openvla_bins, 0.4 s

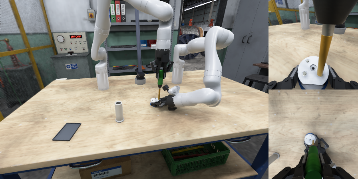R 155 -86 726, 1 92 40, 99 -8 14, 29. L 144 80 796, -63 14 77, 71 -30 63, 65. Camera 415, -2 -91 -40

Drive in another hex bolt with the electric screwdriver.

128 128 128 128 128 128 0 128 128 128 128 128 128 178
